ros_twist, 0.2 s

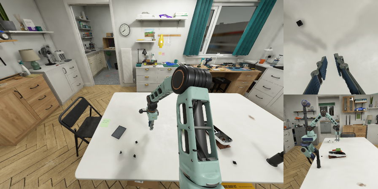R 530 69 71, 0 -1 -100, 97 22 0, 26. Base. Head 1 33. Camera 9 136 725, 84 1 -54, 1 -100 0

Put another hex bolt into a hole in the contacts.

twist: {linear: {x: -0.010, y: 0.216, z: -0.006}, angular: {x: 0.01, y: 0.00, z: 0.29}}
gripper: {position: 0.026}
cmd_vel: {linear: {x: 0.000, y: 0.000}, angular: {z: 0.00}}
head: {pan: 0.00, tilt: 0.00}
